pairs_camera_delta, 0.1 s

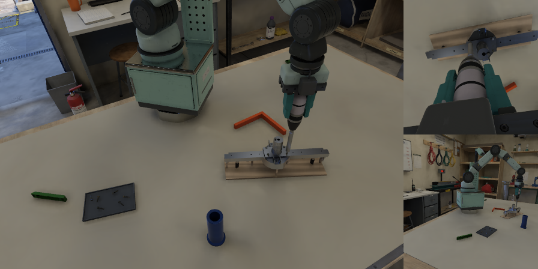R 238 -59 682, 7 73 68, -100 5 5, 36. Camera 670, -7 -73 -68

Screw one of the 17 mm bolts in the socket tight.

position x=+0 y=+2 z=+2 grip=-36
